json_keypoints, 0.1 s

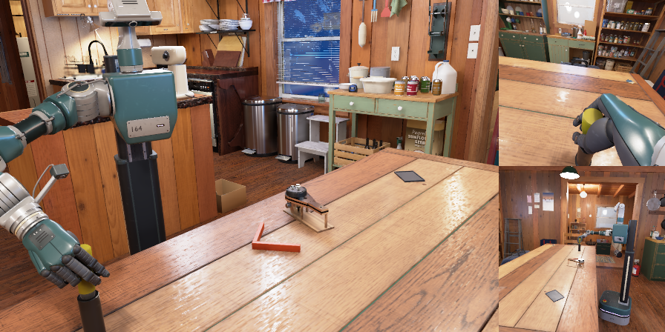R 670 -228 149, 0 53 -84, 99 14 9, 7, tips 15 31 125, 25 53 127, 6 52 125, -10 40 65, -21 39 59. Base. Camera 1394 -251 558, -86 41 -30, 44 90 -4
{"arm": {"points": [670.2, -291.9, 250.2, 657.3, -229.5, 147.6, 683.6, -225.8, 150.0], "thumb": [14.8, 31.1, 124.7], "index": [24.6, 53.3, 126.6], "middle": [6.1, 52.3, 125.1], "ring": [-10.5, 39.7, 64.5], "little": [-21.1, 38.7, 59.2]}, "base": [0.0, 0.0, 0.000]}

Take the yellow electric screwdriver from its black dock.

{"arm": {"points": [669.9, -290.9, 250.1, 660.4, -228.0, 147.9, 680.1, -225.2, 149.7], "thumb": [19.8, 69.1, 107.7], "index": [18.6, 34.3, 116.6], "middle": [5.1, 38.3, 116.1], "ring": [-9.5, 39.7, 61.5], "little": [-20.1, 38.7, 56.2]}, "base": [0.1, 0.0, 0.000]}
